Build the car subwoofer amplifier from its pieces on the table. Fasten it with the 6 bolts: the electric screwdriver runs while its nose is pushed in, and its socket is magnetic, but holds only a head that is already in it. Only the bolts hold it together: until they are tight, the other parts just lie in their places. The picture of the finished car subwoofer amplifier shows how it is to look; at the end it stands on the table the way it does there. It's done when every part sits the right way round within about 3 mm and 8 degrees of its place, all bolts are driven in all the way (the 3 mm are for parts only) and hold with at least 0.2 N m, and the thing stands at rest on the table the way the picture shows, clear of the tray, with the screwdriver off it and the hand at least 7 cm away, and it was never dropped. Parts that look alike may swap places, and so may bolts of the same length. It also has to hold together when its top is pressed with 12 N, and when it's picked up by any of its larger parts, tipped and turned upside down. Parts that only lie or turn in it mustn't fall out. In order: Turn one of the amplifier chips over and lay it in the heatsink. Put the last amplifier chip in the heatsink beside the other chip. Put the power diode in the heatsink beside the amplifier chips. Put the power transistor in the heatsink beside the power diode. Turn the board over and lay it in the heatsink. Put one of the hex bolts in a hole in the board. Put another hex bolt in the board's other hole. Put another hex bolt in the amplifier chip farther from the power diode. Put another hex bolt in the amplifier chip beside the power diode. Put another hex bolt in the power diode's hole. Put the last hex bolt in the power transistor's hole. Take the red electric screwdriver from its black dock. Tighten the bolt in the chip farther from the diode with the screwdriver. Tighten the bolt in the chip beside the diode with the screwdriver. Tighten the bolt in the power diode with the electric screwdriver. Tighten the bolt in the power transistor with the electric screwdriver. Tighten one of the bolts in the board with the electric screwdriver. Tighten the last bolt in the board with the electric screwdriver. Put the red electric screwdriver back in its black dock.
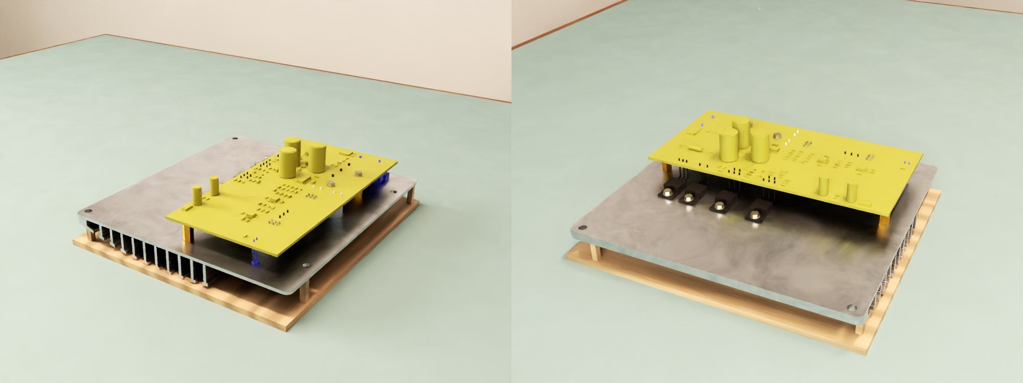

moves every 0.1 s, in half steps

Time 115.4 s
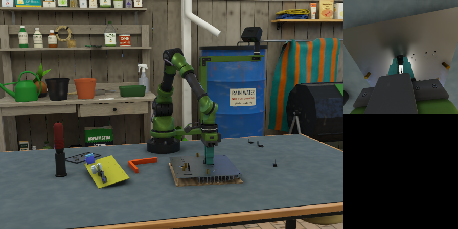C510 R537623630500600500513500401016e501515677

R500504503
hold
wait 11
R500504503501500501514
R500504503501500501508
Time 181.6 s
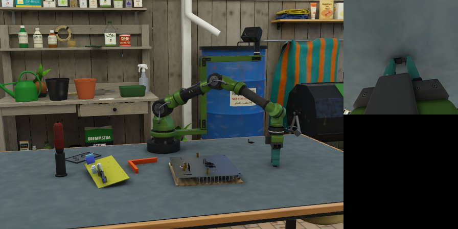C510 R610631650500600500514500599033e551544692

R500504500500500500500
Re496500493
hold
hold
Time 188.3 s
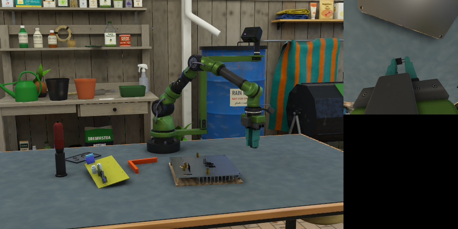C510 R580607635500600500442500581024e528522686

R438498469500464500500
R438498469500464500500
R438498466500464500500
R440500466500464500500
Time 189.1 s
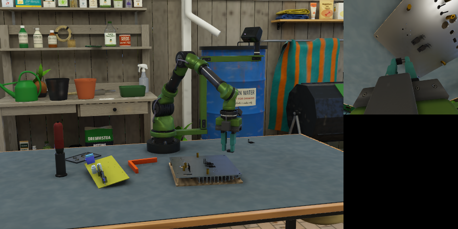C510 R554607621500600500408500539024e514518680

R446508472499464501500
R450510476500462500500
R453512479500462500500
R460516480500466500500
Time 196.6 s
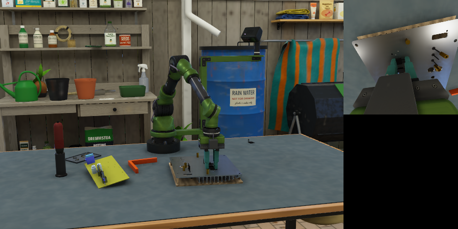C510 R537623613500600500401500490024e508522671

hold
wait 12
R501502501501500499509
hold
R501502501500500500500
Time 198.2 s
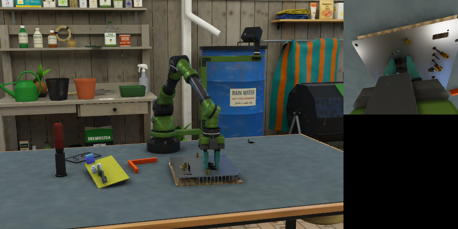C510 R538623613500600500401500490033e508522670

hold
hold
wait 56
R500498500
R500496500
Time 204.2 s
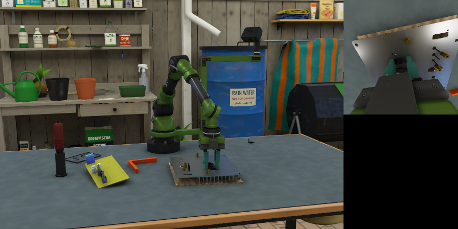C510 R537623613500600500400500490033e508522671

R500496500500498500500
hold
hold
R500500500500500500497
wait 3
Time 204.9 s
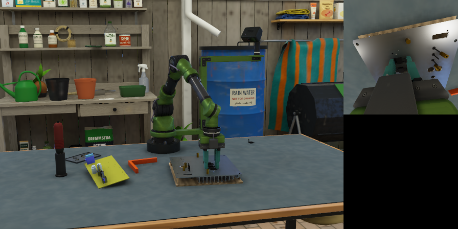C510 R538622613500600500401500489033e508522671

hold
R500500500500500500497
hold
R500500500500500500497
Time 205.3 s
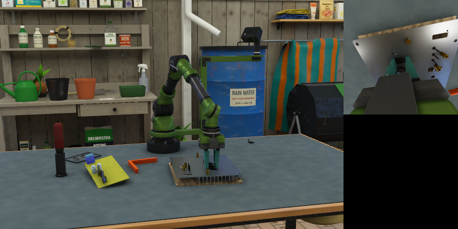C510 R538622613500600500401500489027e508522671

hold
R500500500500500500497
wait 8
R500500500500500500509
hold
hold
hold
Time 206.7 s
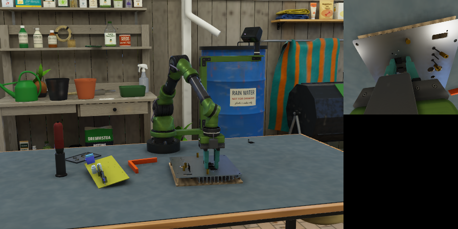C510 R537622613500600500401500489033e508522671

hold
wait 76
R500496500
R500492500
R501482501
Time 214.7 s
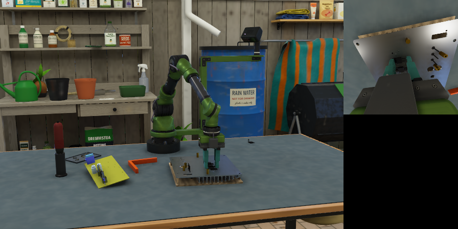C510 R537622613500600500401500489033e507522671

R503472503
R509464514500498500500
R514460528500496500500
R521464544500496500500
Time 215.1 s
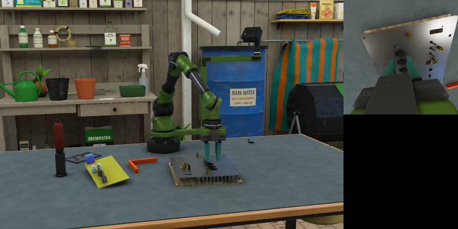C510 R539614616500600500401500488033e507518676

R529470556500494500506
R534478573500492500500
R539484586501492501500
R541488592501494501500
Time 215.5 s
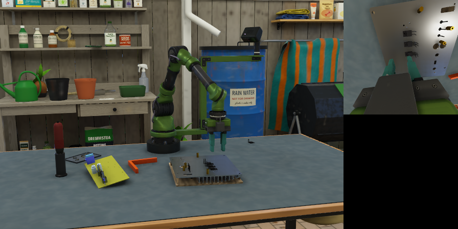C510 R546609631500600499402500483039e507512686

R544488595501494499497
R546488596501494499500
R544492595500494500500
R546494593501494501500
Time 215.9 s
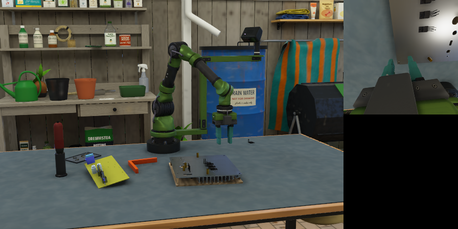C510 R556607652500600499402500478038e507507696

R547496592501494501500
R546498590500494500500
R543502590501494499500
R544502592501494499500
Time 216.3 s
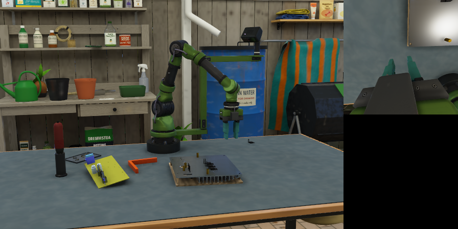C510 R565606670500600499403500474036e509506702

R546498590500494500500
R546498593500494500500
R546502593500494500500
R544506592501494499500
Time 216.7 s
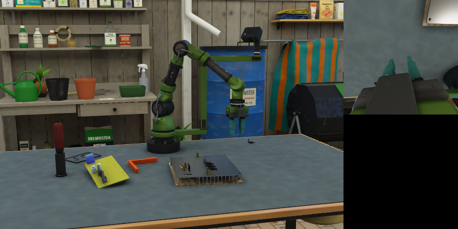C510 R576606692500600499405500470036e513506707

R544508592503494500500
R543510590500494500500
R544512592500494500500e540518503
R543514593500494500500e544524490
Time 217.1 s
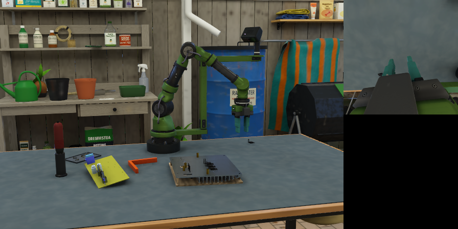C510 R586609713500600499406499465036e521509709

R544516595501494499500e551530486
R547518595501494499500e558538487
R547522592500494500500e566546490
R543532582500492500500e568554491
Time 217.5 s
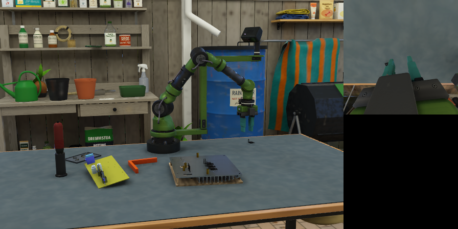C510 R596613733500600499408499461036e533517706

R536544572501492499500e565558491
R526548556501494499500e555556493
R519544544501496499500e542548497
R511536525501496499500
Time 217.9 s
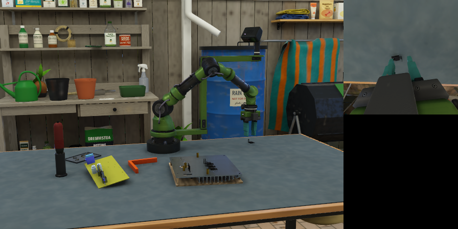C510 R602622746500600500410500457036e546529705

R506524511e517524494
R503512503
hold
hold
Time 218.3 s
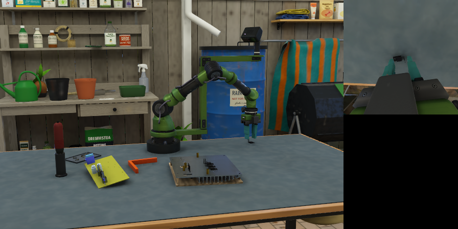C510 R603626747500600500410500456036e548532705

hold
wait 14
R500502500500500500497
R501506499e506508494
R501510499
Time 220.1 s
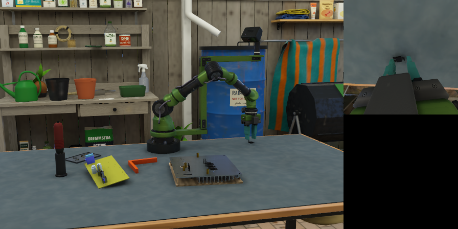C510 R603626747500600500410500456033e548533704

R503516500e510518490
R501520501
R501518499e510518490
R500514500
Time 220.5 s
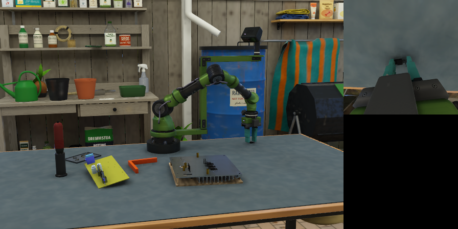C510 R603630747500600500410500456033e550536702

R500510500e506514489
R500506500
hold
hold
R500500500500502500497
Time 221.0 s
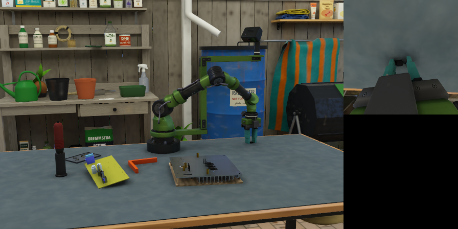C510 R603631747500600500410500456033e551538701

hold
hold
R500500500500500500497
hold
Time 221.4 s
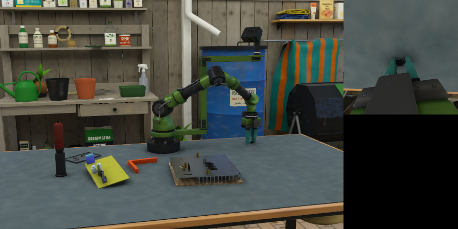C510 R603631747500600500410500457027e551538701

R499500499500500500497
hold
R500500500500500500497
hold
hold
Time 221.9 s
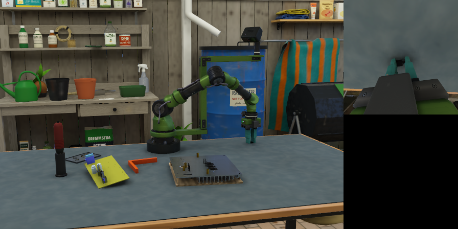C510 R603631747500600500410500457024e551538701

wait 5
R500498500
R500494500
R501488499
R501480499
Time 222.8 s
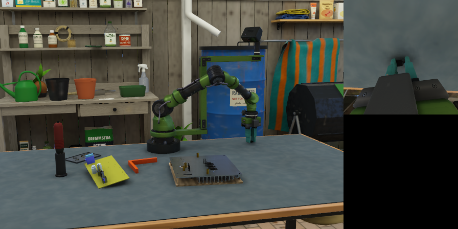C510 R603629747500600500410500457024e551538701

R500474500
R501478501
R501486501
R499492501
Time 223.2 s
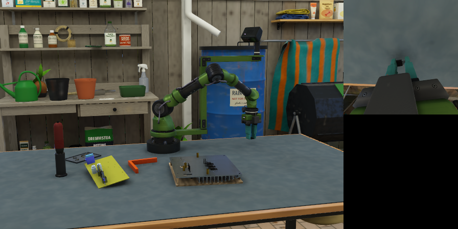C510 R603626747500600500410500457024e549535701

hold
hold
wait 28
R501492499
R501482496e496496496
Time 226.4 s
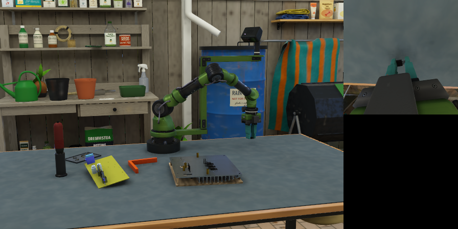C510 R603625747500600500410500457024e549535701

R501468484500502500500
R498456470500504500500
R503446452500506500500
R507442436499506501500
